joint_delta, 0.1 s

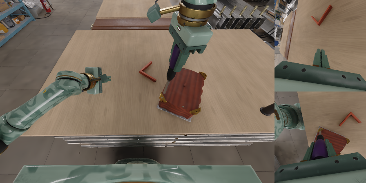R joints 125 34 -96 112 148 -110 14, 426 -119 306, 0 0 -100, 99 15 0, 34. L joints 36 44 -42 125 50 -74 -23, 523 150 119, 67 -37 -65, -69 3 -73, 2. Torso joints 273. Base. Head 0 56. Camera 164 0 535, 56 0 -83, 0 -100 0

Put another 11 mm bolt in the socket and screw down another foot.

R501500500500501500500490 L496490447514380560368501 B500500500 E501500
